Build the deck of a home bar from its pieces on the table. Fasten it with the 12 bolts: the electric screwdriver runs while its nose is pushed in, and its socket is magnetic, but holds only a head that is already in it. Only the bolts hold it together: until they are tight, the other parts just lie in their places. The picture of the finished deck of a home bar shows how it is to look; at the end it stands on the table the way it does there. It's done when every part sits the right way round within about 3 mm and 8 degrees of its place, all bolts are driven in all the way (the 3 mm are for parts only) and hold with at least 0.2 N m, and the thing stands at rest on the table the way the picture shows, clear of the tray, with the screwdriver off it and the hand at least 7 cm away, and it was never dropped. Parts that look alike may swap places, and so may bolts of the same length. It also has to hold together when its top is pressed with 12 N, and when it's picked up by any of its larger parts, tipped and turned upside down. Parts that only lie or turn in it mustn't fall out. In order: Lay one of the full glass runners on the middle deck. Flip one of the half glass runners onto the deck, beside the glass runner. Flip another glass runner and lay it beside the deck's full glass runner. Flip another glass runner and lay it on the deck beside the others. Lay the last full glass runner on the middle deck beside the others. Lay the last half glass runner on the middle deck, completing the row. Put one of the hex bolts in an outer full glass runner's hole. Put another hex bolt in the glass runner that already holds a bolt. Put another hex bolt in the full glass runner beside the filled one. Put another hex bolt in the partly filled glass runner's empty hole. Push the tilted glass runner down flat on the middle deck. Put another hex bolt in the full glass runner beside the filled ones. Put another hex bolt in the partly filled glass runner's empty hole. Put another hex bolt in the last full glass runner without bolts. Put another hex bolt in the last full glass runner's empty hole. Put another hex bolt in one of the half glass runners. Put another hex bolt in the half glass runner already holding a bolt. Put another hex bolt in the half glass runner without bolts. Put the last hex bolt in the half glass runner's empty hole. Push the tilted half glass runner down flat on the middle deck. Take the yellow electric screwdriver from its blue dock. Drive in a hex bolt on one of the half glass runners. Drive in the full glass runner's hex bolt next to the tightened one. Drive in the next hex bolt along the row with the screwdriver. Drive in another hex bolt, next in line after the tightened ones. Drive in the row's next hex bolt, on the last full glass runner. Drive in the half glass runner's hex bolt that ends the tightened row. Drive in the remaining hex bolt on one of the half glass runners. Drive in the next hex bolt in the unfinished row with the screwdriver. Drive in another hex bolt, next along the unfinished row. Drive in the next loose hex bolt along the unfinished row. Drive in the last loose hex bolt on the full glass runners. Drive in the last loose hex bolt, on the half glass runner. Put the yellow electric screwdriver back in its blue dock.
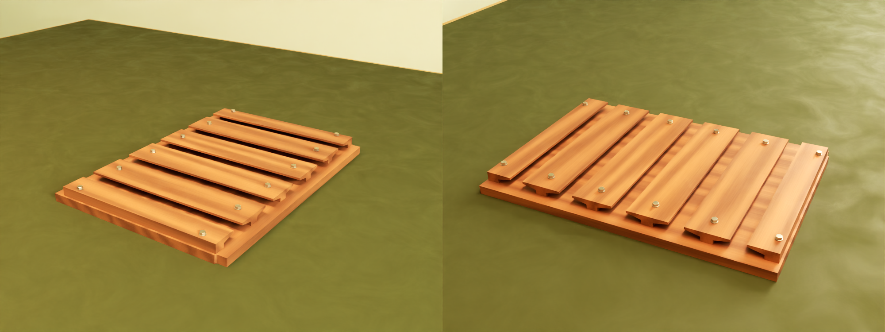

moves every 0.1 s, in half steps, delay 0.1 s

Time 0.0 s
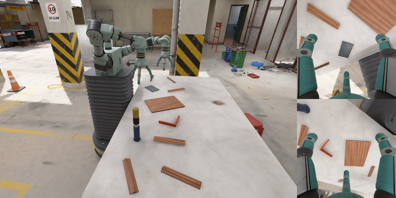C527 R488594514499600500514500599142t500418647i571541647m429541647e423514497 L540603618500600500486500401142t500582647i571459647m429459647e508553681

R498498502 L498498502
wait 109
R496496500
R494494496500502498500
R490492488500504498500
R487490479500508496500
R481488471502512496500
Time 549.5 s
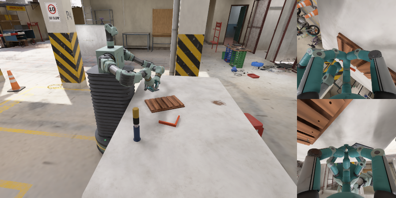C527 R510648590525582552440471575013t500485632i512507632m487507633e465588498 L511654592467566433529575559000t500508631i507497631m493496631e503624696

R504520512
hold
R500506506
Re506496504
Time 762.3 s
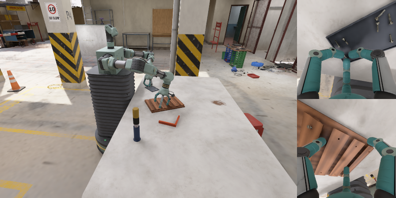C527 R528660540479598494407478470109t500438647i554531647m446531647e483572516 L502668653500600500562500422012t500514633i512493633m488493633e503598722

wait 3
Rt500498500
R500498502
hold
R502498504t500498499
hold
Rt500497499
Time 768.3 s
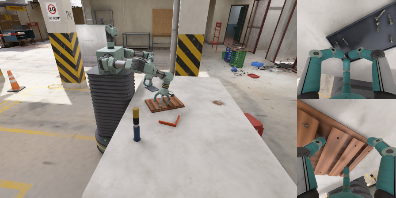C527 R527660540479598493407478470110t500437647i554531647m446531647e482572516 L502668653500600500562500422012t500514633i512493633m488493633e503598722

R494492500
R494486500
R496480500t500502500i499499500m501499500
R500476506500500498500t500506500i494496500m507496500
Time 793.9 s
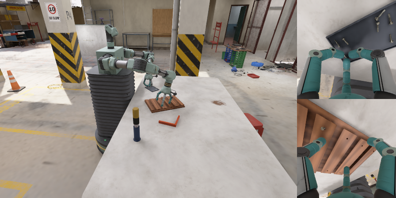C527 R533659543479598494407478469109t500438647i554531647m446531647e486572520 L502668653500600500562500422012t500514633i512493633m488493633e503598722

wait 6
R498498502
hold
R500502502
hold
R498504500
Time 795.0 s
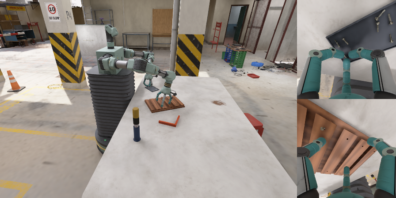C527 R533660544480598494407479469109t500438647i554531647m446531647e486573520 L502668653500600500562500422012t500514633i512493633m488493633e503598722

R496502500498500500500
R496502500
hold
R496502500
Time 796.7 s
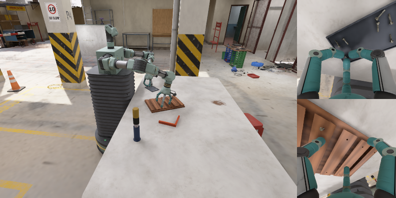C527 R532661543480598493407479469110t500436646i554531647m446532647e486573520 L502668653500600500562500422012t500514633i512493633m488493633e503598722

R496498500t500502500
R496496500
R496494500
R496492500
R498490500
R498484500
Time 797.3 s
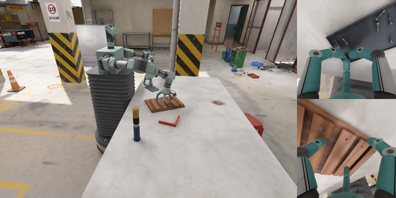C527 R532660543480598493407478470109t500438646i554531647m446532647e486573520 L502668653500600500562500422012t500514633i512493633m488493633e503598722

R498480502
R500478504t500505500i494496500m505496500
R504476512502500498500t500512500i484491500m515491500
R511476526504500492500t500524498i470482496m530483496
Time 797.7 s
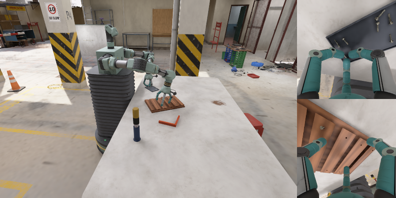C527 R532658543479598493407478470102t500441646i551530647m448530647e485572520 L502668653500600500562500422012t500514633i512493633m488493633e503598722

R518476545505500486500t500528496i466480492m534481492
R526476557507500482500t500533491i463479484m537479484
R530476563507500480500t500524492m525485487
R532474565507500480500t500508498i493496497m507495497
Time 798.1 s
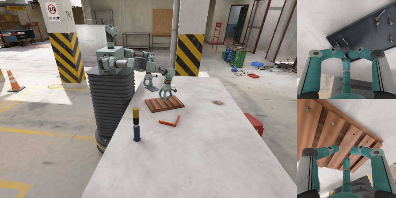C527 R536655550486599495406485469017t500476640i511506636m488507637e486570521 L502668653500600500562500422012t500514633i512493633m488493633e503598722

R532476565507500480500t500491505i513507509m487507509
R528478559507500482500t500481508i525515513m475515512
R524482549505500484500t500483506i523514510m478514510
R515486533504500488500t500491502m486509504
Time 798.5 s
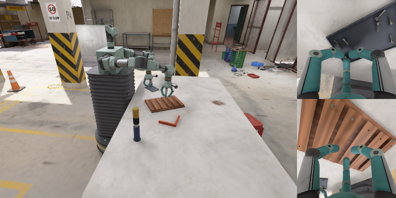C527 R541652559495600499405495469040t500468645i523513644m477513644e487569523 L502668653500600500562500422012t500514633i512493633m488493633e503598722

hold
Ri502501500
Rt500499500
hold
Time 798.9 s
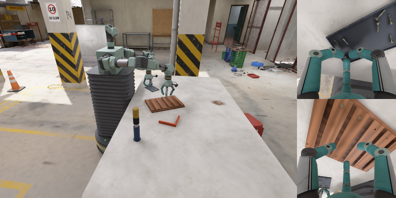C527 R543650562499600500405499469059t500463646i533519647m468519646e488569524 L502668653500600500562500422012t500514633i512493633m488493633e503598722

hold
hold
hold
R498498500
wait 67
R496498504t500496500i504502500m496502500
R487498514498500504500t500495500
R477500529496500508500t500496500
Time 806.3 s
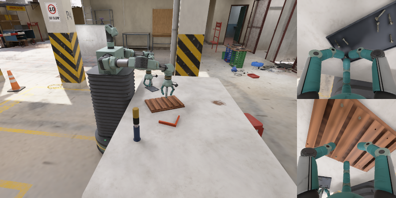C527 R543651562499600500405500469063t500460647i534520647m466520646e488569524 L502668653500600500562500422012t500514633i512493633m488493633e503598722

R464502549495500514500t500491500i508505500m492504500
R454504564493500518500t500496500i504502500m496502500
R447506572493500522500t500490500i510506500m490505500e530496559
R445508576493500522500t500497500i503502500m497502500
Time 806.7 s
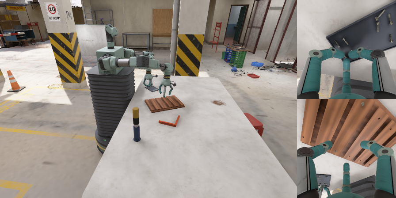C527 R538651570493600498405492469077t500453647i540523647m460523646e490568528 L502668653500600500562500422012t500514633i512493633m488493633e503598722

R447508572493500522500t500490500i509505500m491506500
R453510568493500520500t500488500i510506500m489506500
R464516553
R474520539
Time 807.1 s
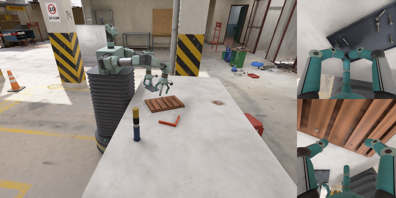C527 R530653580482598494407481469101t500441647i550529647m449529647e494568536 L502668653500600500562500422012t500514633i512493633m488493633e503598722

R485524525
R489526518500500502500
R492524512
R494522506
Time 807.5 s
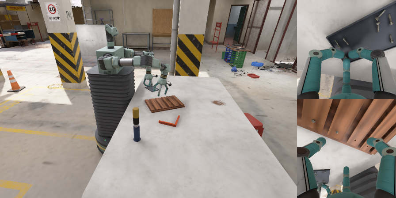C527 R528657585479598493407478470108t500438647i553531647m446531647e496570541 L502668653500600500562500422012t500514633i512493633m488493633e503598722

R496520502
R496520500
R496518500
R498518500
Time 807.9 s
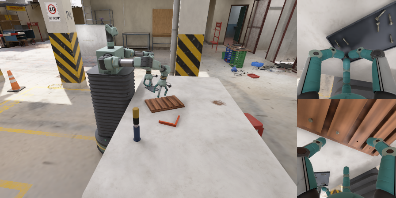C527 R527660585479597493407478470108t500437647i554531647m446531647e496573542 L502668653500600500562500422012t500514633i512493633m488493633e503598722

R498514500
R498512500
hold
hold
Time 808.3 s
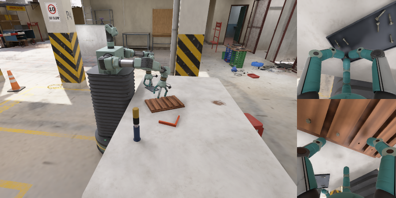C527 R527663585479597493407478470108t500437647i554531647m446531647e497575542 L502668653500600500562500422012t500514633i512493633m488493633e503598722

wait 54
R498498498
R500498496
R500498494
R500496492
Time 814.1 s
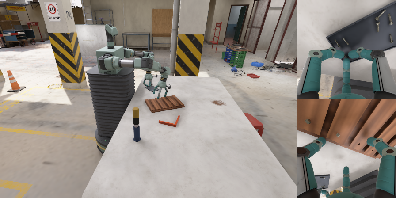C527 R527663585479597493407478470108t500437647i554531647m446531647e497575542 L502668653500600500562500422012t500514633i512493633m488493633e503598722

R498496492
R500496492
hold
R500498494
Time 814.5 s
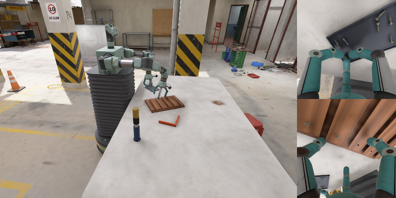C527 R528663584479597493407478470108t500437647i554531647m446531647e496575541 L502668653500600500562500422012t500514633i512493633m488493633e503598722

hold
hold
hold
hold
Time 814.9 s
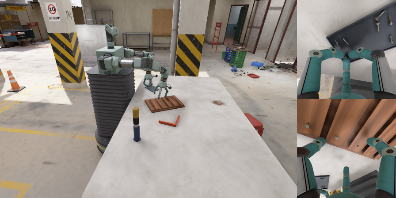C527 R528663584479597493407478470108t500437647i554531647m446531647e496575541 L502668653500600500562500422012t500514633i512493633m488493633e503598722

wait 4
R496496498
hold
R494496498
R494496498
